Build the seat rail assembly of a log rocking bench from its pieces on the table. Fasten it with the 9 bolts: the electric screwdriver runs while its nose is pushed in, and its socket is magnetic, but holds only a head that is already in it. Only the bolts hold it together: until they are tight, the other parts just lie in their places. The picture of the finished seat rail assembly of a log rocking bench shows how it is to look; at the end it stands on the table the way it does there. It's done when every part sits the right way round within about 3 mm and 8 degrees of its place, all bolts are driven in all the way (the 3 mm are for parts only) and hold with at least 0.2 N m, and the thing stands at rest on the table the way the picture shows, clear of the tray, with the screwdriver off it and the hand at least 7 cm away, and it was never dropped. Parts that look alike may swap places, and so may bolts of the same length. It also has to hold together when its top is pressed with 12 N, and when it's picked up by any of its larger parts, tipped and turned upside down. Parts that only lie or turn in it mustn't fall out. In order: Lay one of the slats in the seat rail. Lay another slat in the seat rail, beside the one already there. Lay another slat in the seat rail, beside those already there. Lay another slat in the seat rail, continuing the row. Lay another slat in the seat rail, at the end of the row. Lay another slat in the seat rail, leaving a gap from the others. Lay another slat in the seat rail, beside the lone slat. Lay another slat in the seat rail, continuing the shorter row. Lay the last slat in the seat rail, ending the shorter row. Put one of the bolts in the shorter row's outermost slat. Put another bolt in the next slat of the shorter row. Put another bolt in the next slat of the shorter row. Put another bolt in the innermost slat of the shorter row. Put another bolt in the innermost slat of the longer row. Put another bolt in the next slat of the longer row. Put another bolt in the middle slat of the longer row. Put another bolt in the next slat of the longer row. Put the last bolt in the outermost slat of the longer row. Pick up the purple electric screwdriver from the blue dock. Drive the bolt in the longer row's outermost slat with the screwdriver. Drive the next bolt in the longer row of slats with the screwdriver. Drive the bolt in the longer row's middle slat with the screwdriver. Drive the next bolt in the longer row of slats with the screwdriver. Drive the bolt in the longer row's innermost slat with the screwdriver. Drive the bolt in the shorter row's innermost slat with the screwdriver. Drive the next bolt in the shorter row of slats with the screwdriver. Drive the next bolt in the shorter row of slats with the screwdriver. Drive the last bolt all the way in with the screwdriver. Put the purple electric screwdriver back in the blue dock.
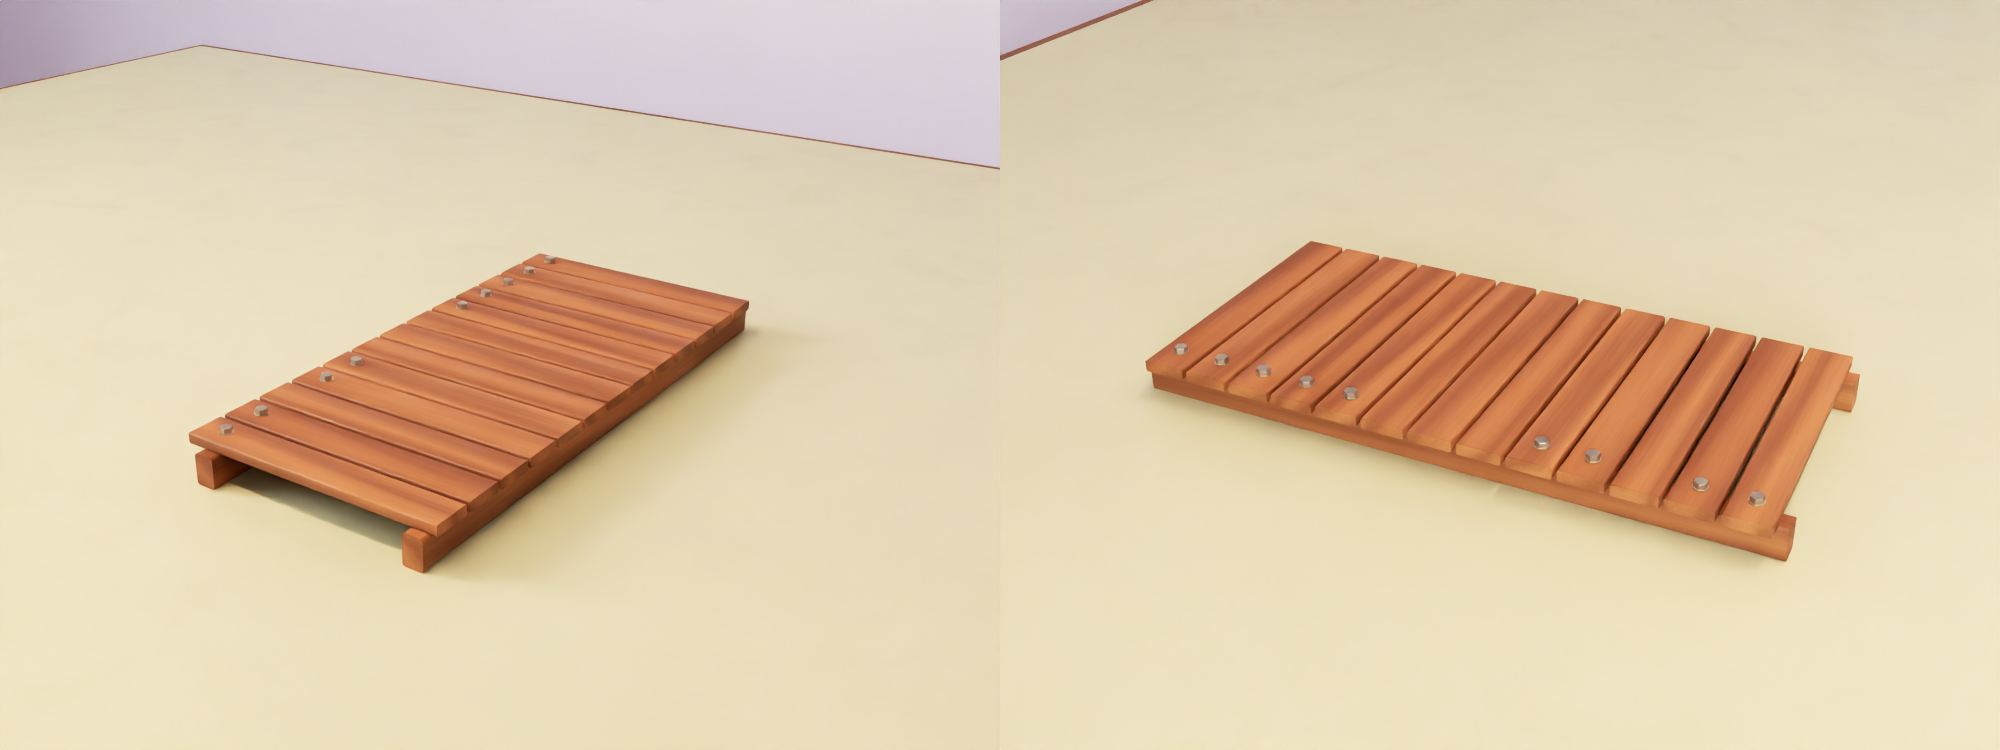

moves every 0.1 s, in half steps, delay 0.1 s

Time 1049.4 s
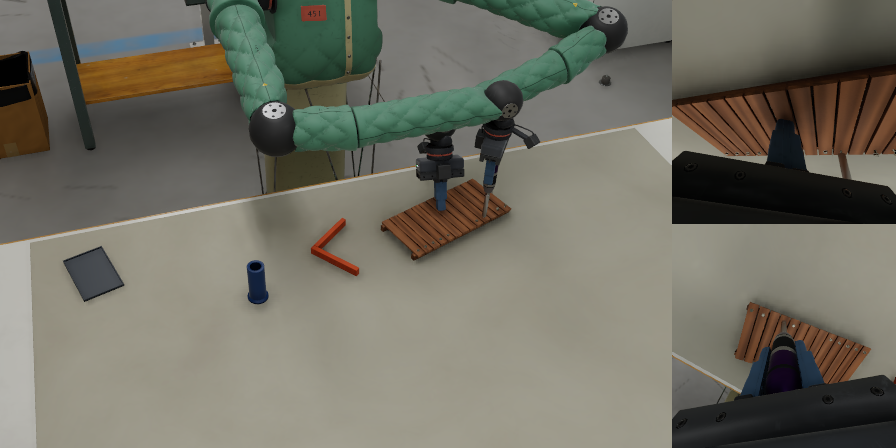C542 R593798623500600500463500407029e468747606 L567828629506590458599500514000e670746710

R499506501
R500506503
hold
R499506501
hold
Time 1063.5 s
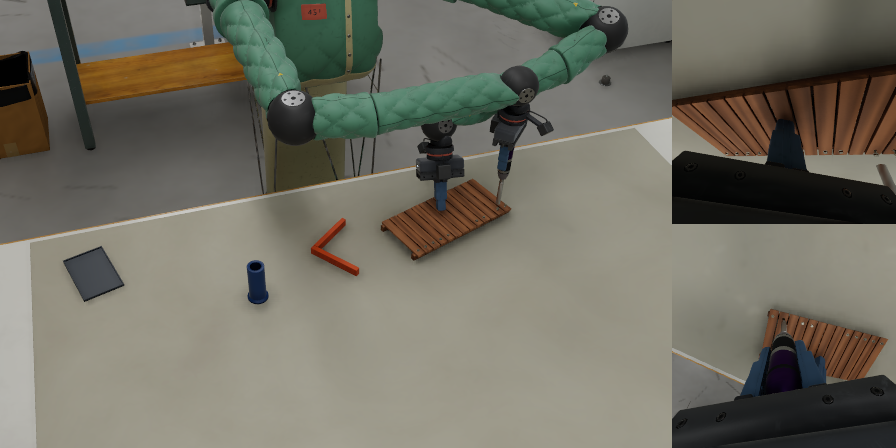C542 R602794629500600500448500415029e477741608 L567828629506591458599500514000e670745710

R500512500500534500500
R499506501500516500500
R497500500
hold
R497498500
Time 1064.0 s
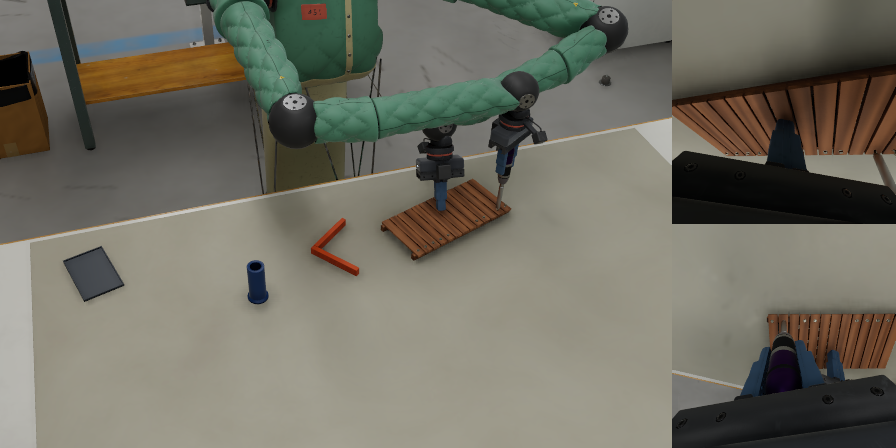C542 R603797629500600500431500427029e478744609 L567828629506591458599500514000e670745710

hold
hold
R497500500
hold
R499500501
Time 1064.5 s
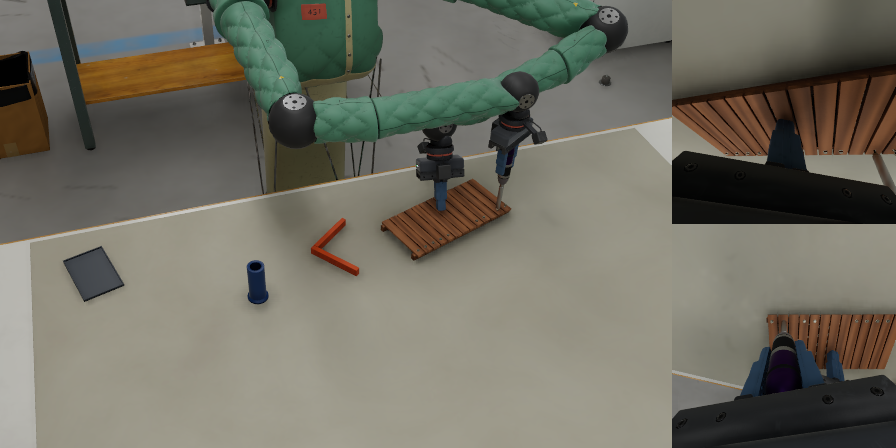C542 R603797629500600500431500427029e478744609 L567828629506591458599500514000e670745710

R499498501
R499498501
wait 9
R499500501
R499504501
R497508500
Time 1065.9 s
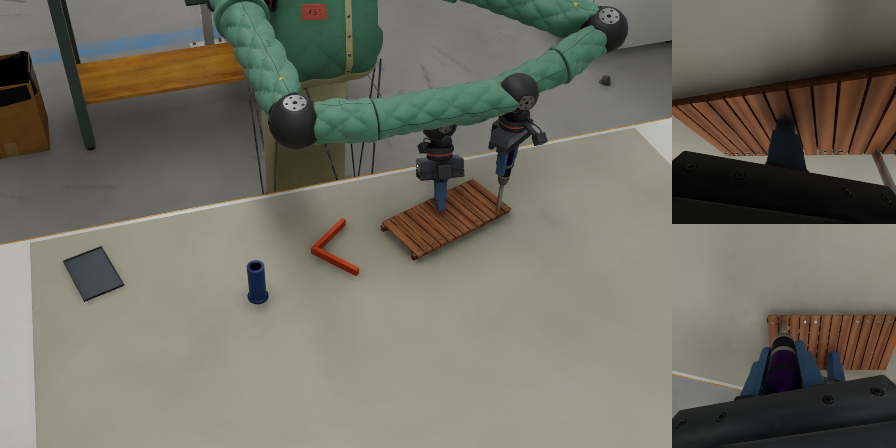C542 R603797629500600500431500427029e478744609 L567828629506591458599500514000e670745710

hold
R497506500
hold
R499506501
R499506501
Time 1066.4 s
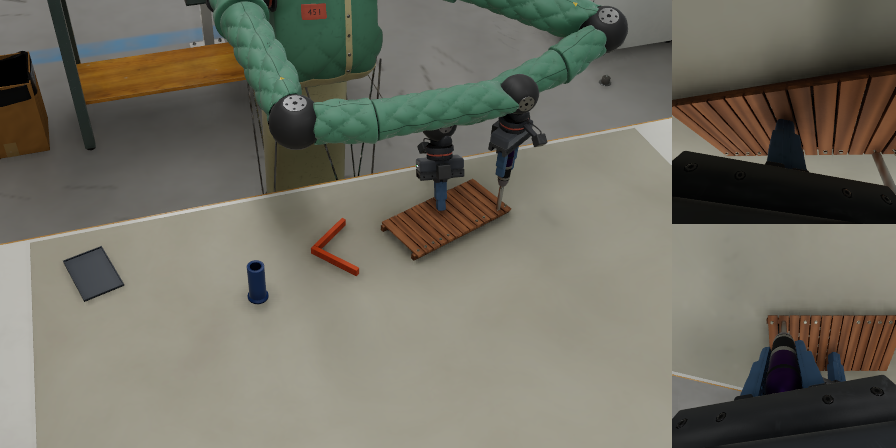C542 R603798629500600500432500427029e478745609 L567828629506590458599500514000e670745710

R499506501
R499506501
hold
R497506500
hold
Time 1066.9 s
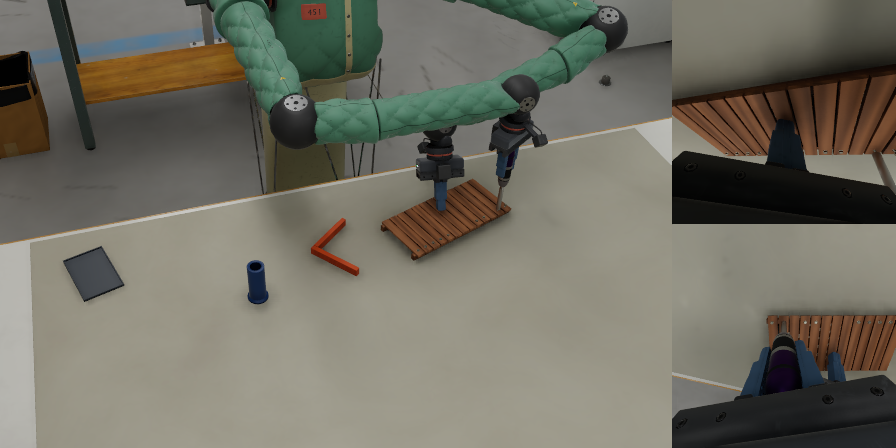C542 R603798629500600500432500427029e479745609 L567828629506590458599500514000e670745710

hold
R497506503
hold
R497506500
R497506500
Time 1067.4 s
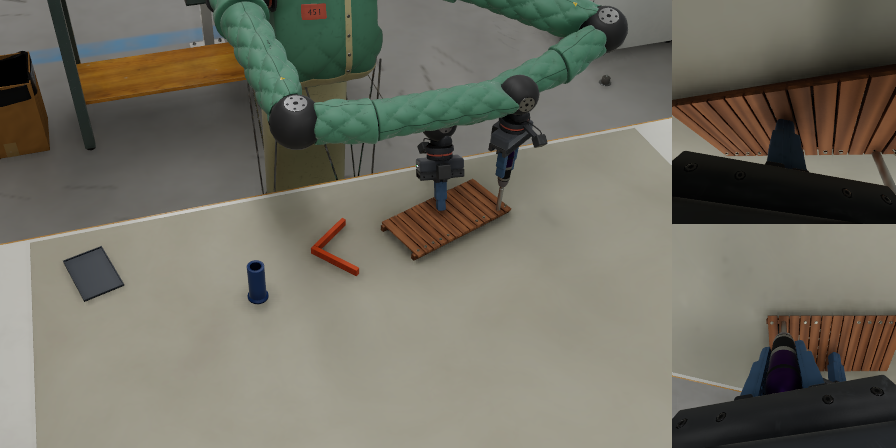C542 R603799629500600500432500427029e478745609 L567828629506591458599500514000e670745710

hold
hold
R499508501
hold
hold
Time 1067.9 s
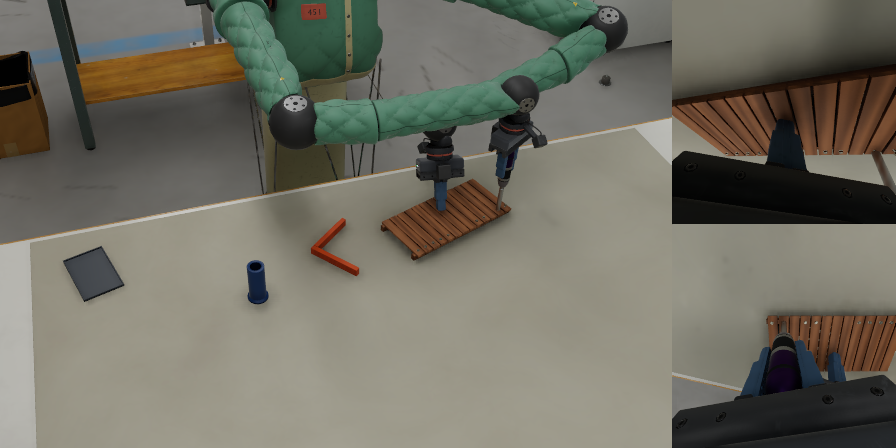C542 R603799629500600500432500427029e478745609 L567828629506591458599500514000e670746710

hold
hold
hold
hold
hold
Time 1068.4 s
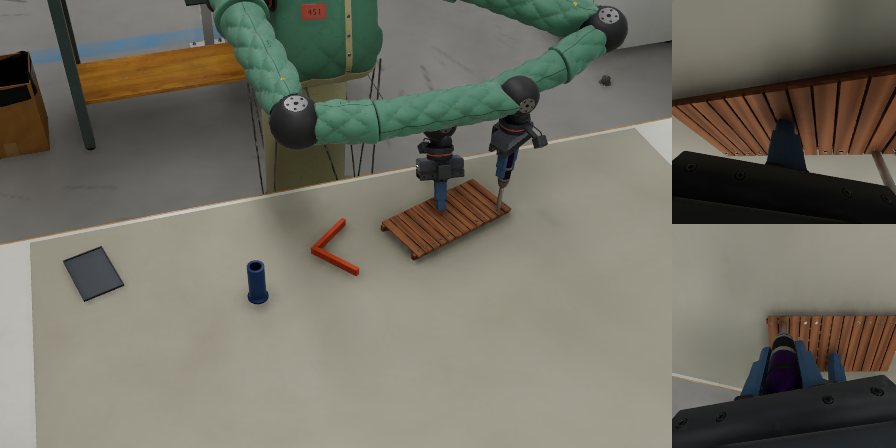C542 R603799629500600500432500427029e479745609 L567828629506591458599500514000e670746710

R496508502
hold
hold
hold
hold
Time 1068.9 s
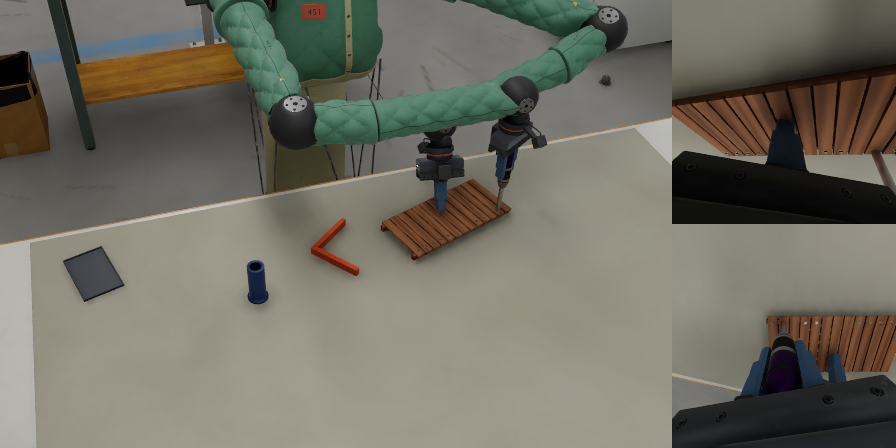C542 R603799629500600500432500427029e478745609 L567828629506591458599500514000e670745710

hold
R499508501
hold
hold
hold
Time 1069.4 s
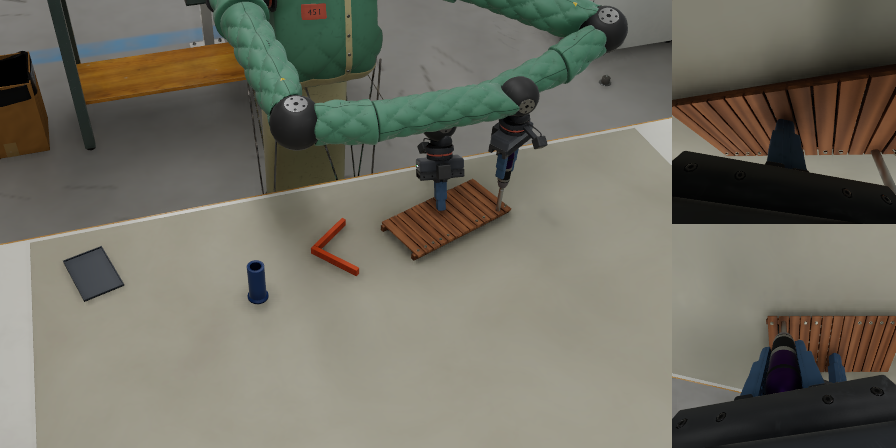C542 R603800629500600500432500427029e479746609 L567828629506591458599500514000e670745710

hold
hold
hold
hold
Re504484498
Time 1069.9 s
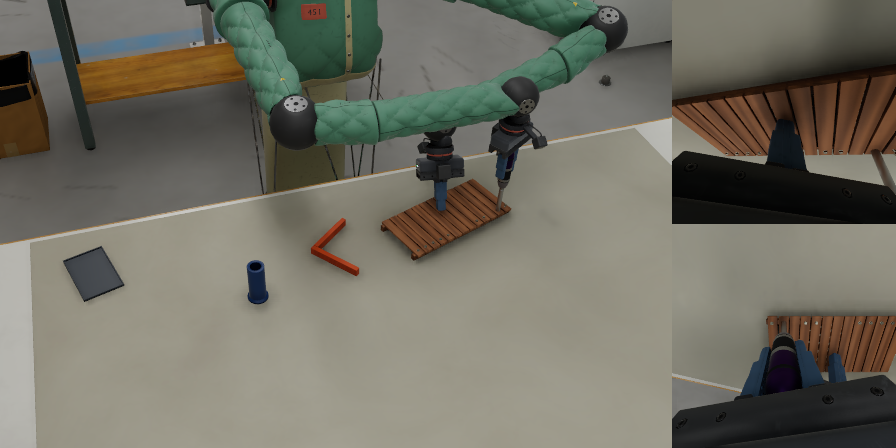C542 R603800629500600500432500427029e479746609 L567828629506591458599500514000e670745710

Le499506499
hold
L499506501
R496506502 L499508501
R497496500
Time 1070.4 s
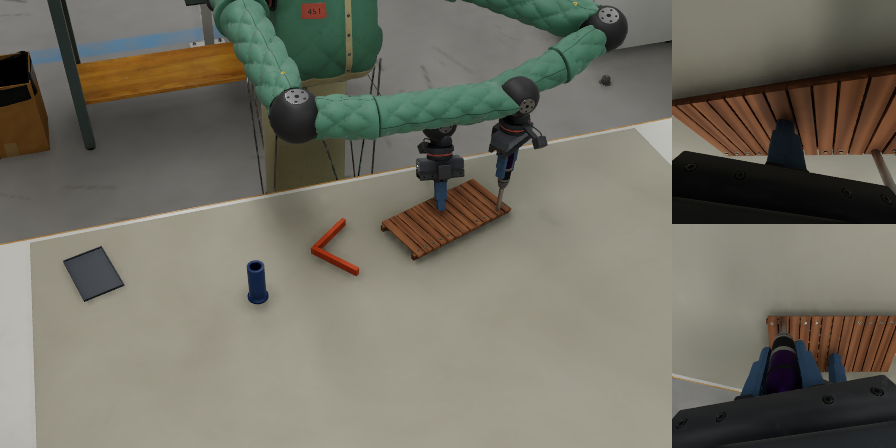C542 R603800629500600500432500427029e479741609 L567828629506590458599500514000e670745710

R497486500
R497470503
R502456507
R515464519
R522482529
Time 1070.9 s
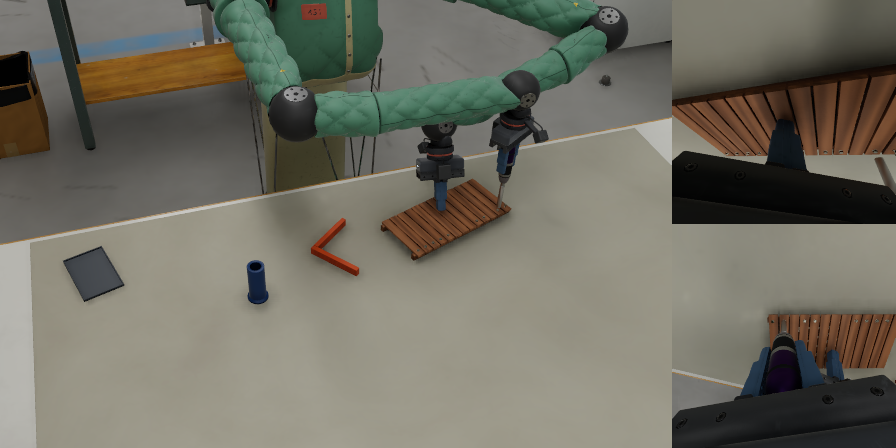C542 R603794629500600500431500427029e479738609 L567828629506591458599500514000e670745710

R515494522
hold
hold
hold
hold
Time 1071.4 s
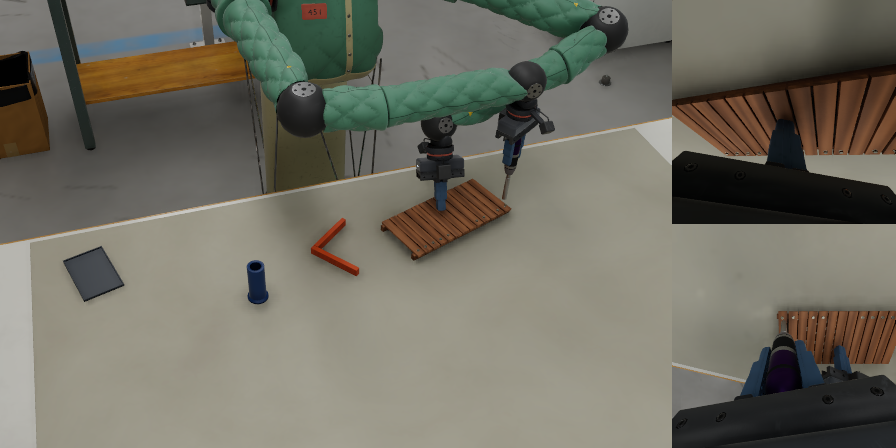C542 R607793633500600500431500427029e482737610 L567828629506591458599500514000e670745710

hold
hold
hold
hold
hold
hold
hold
hold
hold
hold
hold
hold
hold
hold
hold
hold
hold
hold
hold
hold
R499496501
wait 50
R500500500
R504506498
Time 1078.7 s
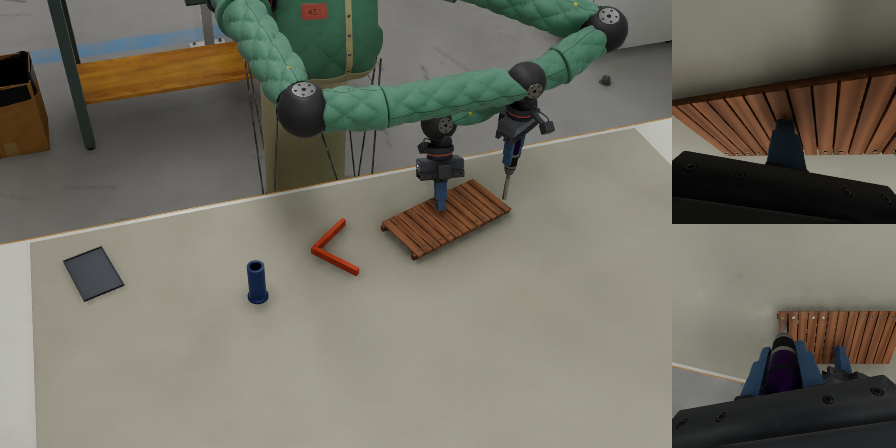C542 R607793633500600500431500427029e483737610 L567828629506591458599500514000e670745710

R504512498
R503512500
R500508500
R500502500
R500500500
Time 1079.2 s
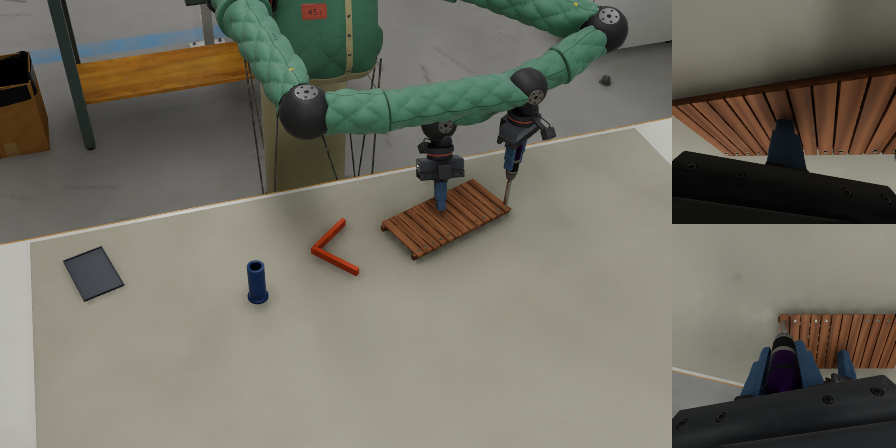C542 R608796633500600500431500427029e484739611 L567828629506591458599500514000e670745710

R499498501
R496498502
hold
hold
R499496501
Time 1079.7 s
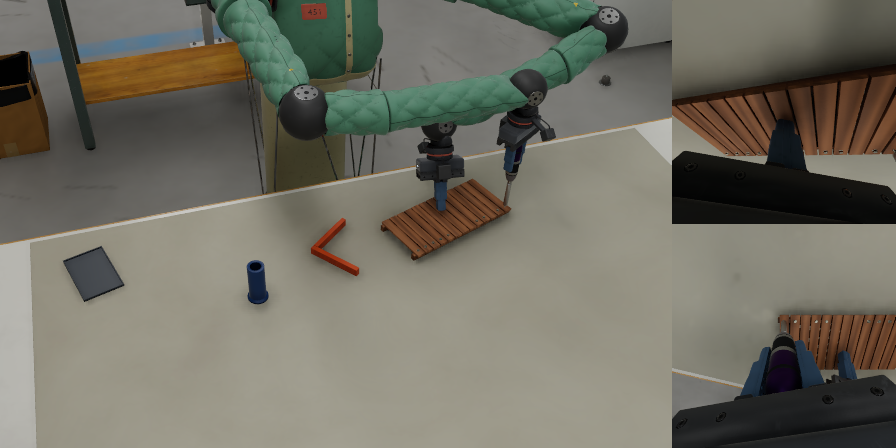C542 R608797633500600500431500427029e484740611 L567828629506591458599500514000e670745710

hold
R500496500
R497496500
R494496500
R494496500
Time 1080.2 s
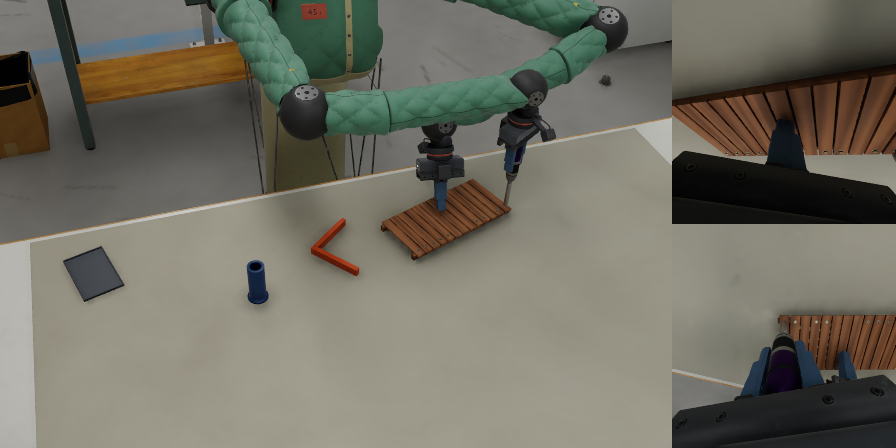C542 R608797632500600500431500427029e484740611 L567828629506591458599500514000e670745710

R496496499
hold
R497496500
hold
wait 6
R497500500
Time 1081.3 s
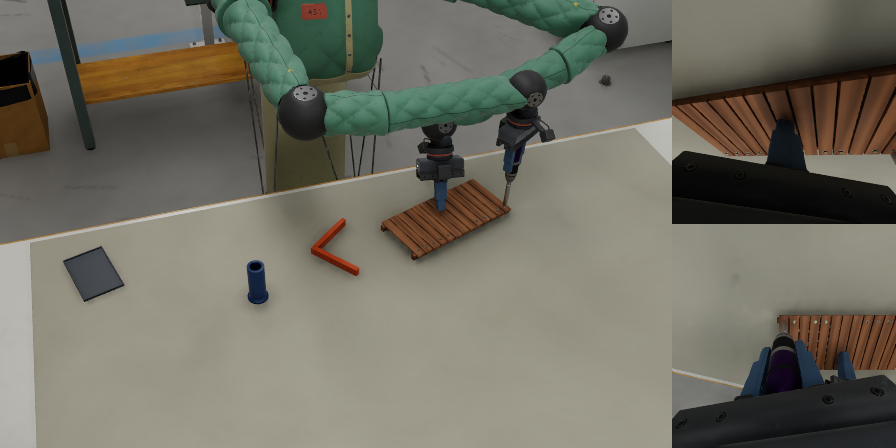C542 R608797632500600501431500427029e483740610 L567828629506591458599500514000e670745710

R497506500
R497508500497502500500
R497508500
hold
hold
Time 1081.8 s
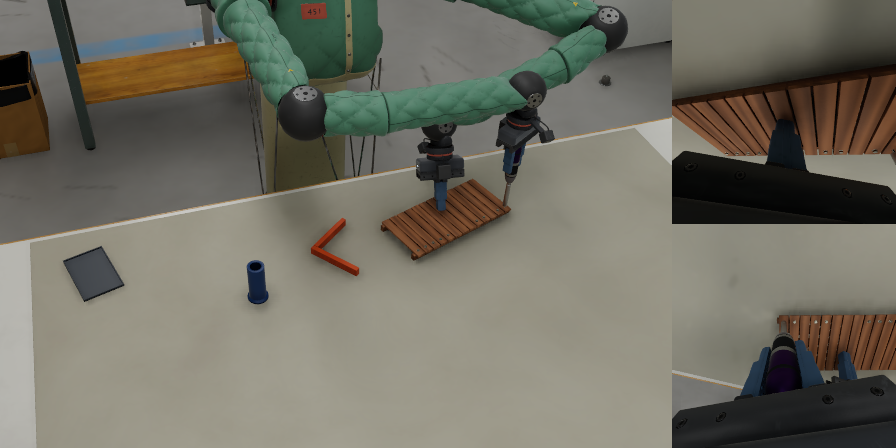C542 R608798632500600500431500428029e483740610 L567828629506590458599500514000e670745710

R497506500
R499506501
R499506501
hold
R497506500
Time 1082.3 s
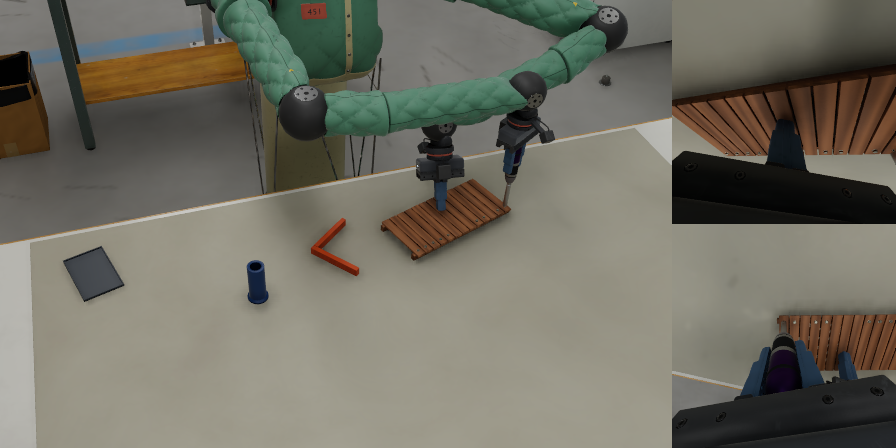C542 R608798632500600500431500428029e484740611 L567828629506590458599500514000e670745710

hold
R497506500
R497506500
R497508500
hold
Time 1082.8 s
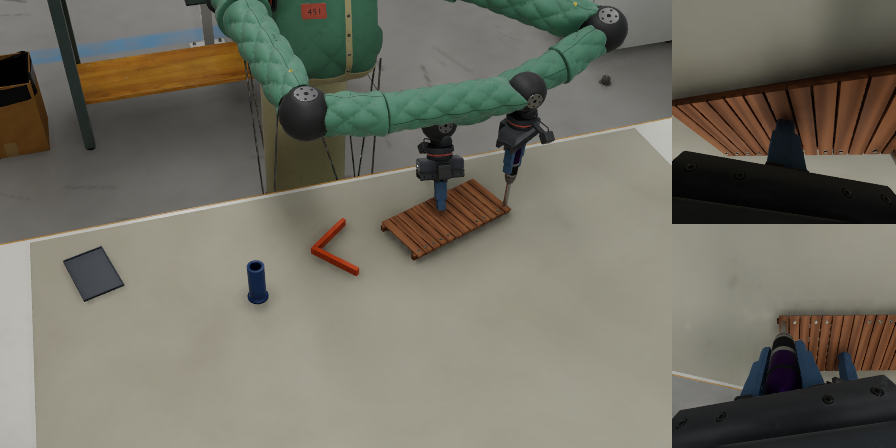C542 R608799632500600500431500428029e483741611 L567828629506590458599500514000e670745710

hold
hold
hold
R497506500
R497508500
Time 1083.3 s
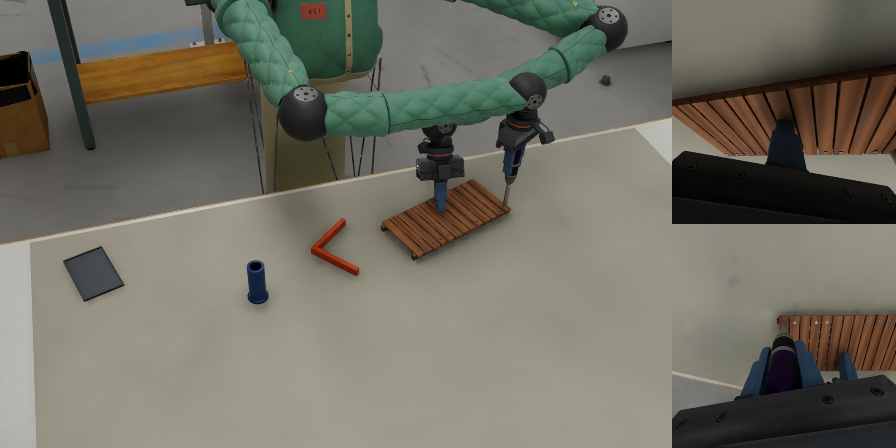C542 R608799632500600500431500428029e483741611 L567828629506590458599500514000e670745710

hold
hold
hold
hold
hold
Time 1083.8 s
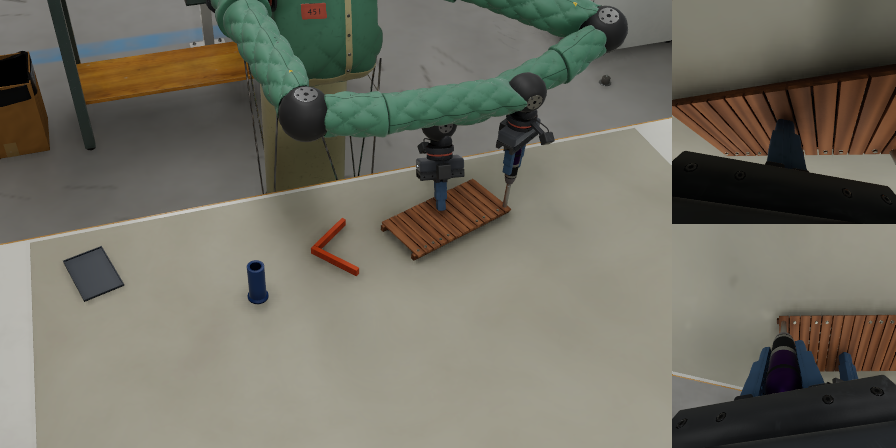C542 R608799632500600500431500428029e483741611 L567828629506590458599500514000e670745710

R497508500
hold
hold
hold
hold
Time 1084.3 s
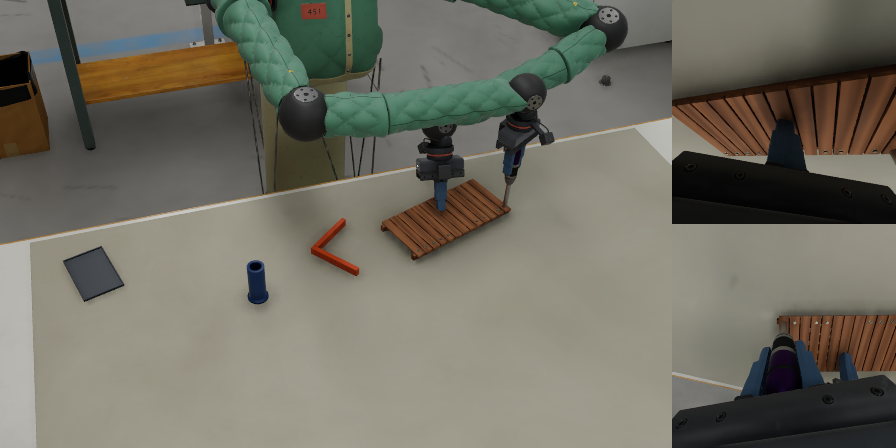C542 R608799632500600500431500428029e483741611 L567828629506590458599500514000e670745710

hold
R497508500
hold
hold
hold
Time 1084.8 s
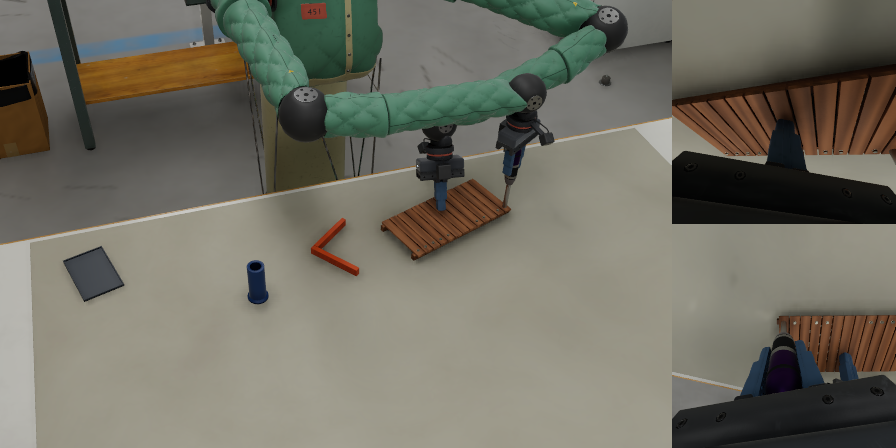C542 R608800632500600500431500428029e483741611 L567828629506590458599500514000e670745710

hold
R497508500
R497508500499502499500
hold
hold
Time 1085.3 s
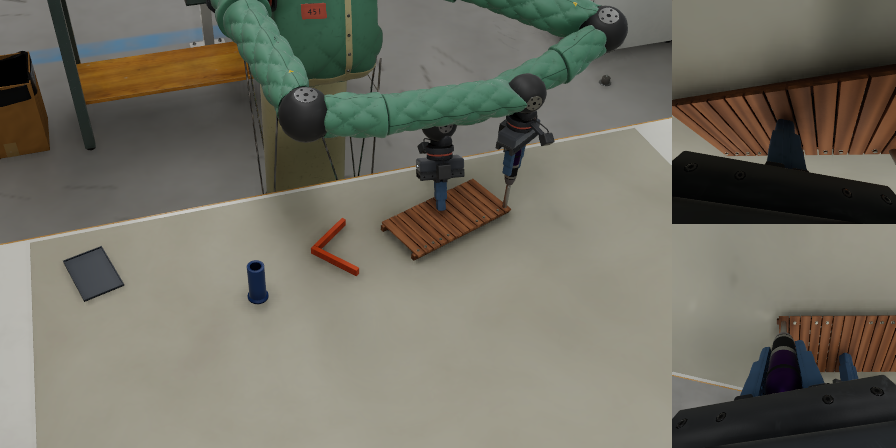C542 R608800632500600501431500427029e483741611 L567828629506590458599500514000e670745710

hold
Re506496503
hold
hold
hold
hold
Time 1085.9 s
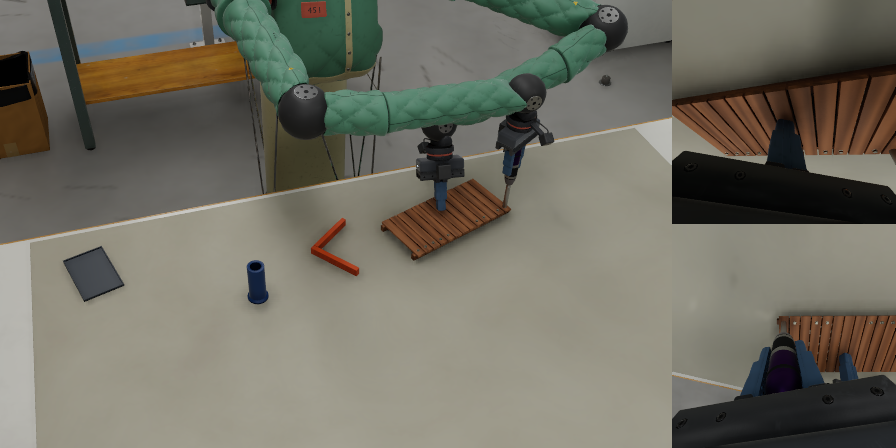C542 R608800632500600500431500427029e483740611 L567828629506590458599500514000e670745710

hold
hold
hold
hold
hold
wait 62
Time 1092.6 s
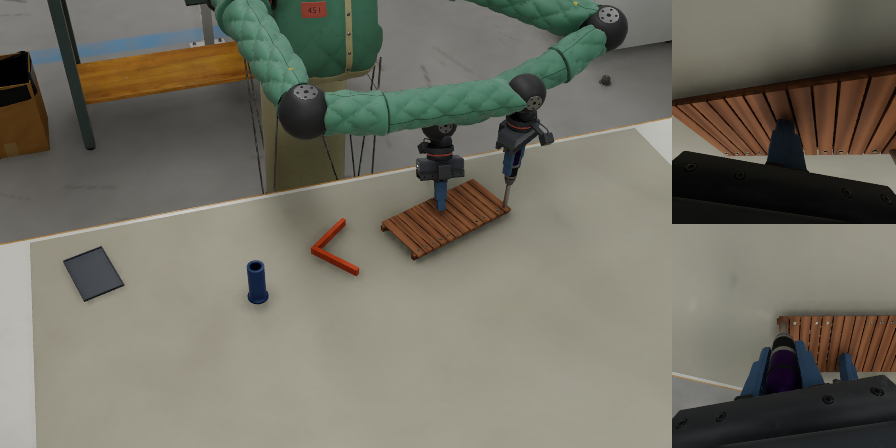C542 R608800632500600500431500428029e483740611 L567828629506590458599500514000e670745710

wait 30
R497502500
R497492500
R499472501
R500448500
R496418499
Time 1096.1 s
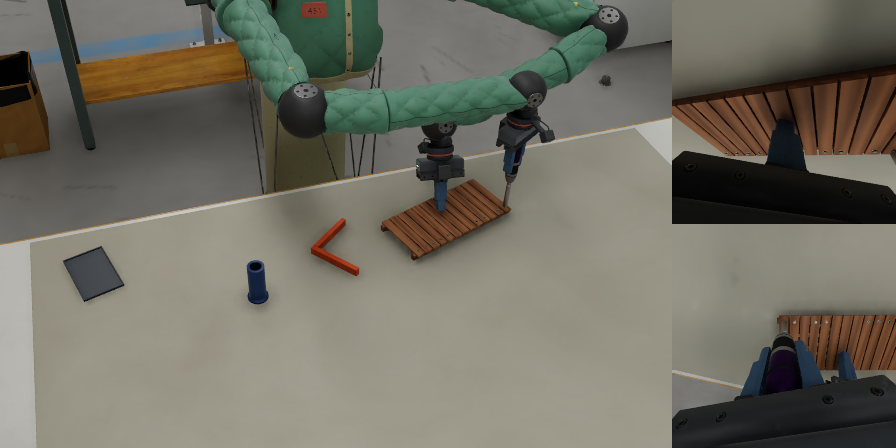C542 R608796632500600500431500428029e483738610 L567828629506591458599500514000e670745710

R486402498
R466406490 L499496501
R438424475 L499474501
R418448462 L510448507
R405470455 L529428519e524460544
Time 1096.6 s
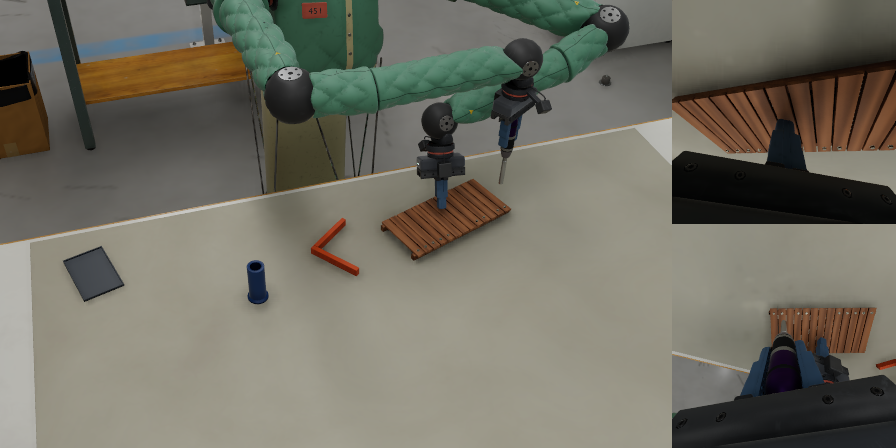C542 R599775628501600499431500428029e476727608 L568825629506591459599500514000e670744710

R401486457 L549430529500500500540
R397492455 L568438536
R397496458 L576452538
R395496457 L578458540e532476601
R391496456 L581460540
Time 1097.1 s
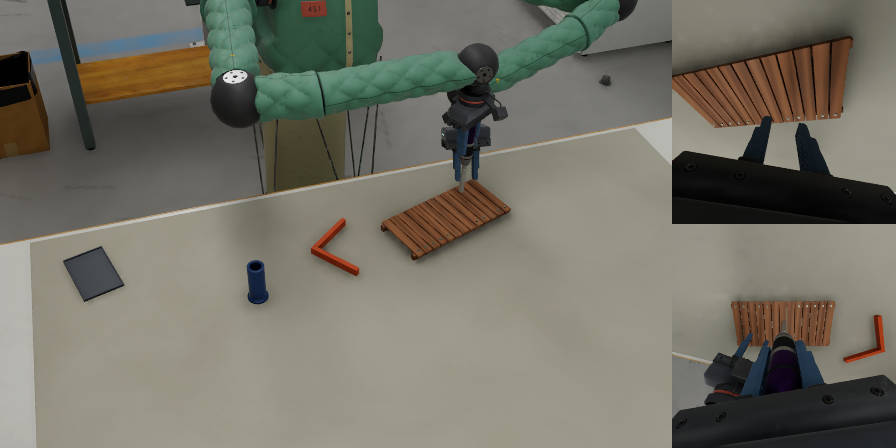C542 R573772616501600499431500428029e450725602 L585809637506591458599500514040e679735730

R392494454 L578460537
R395492451 L579460536
R399494452 L572464534
R398494454 L562470530e507488575
R397492453 L547478522
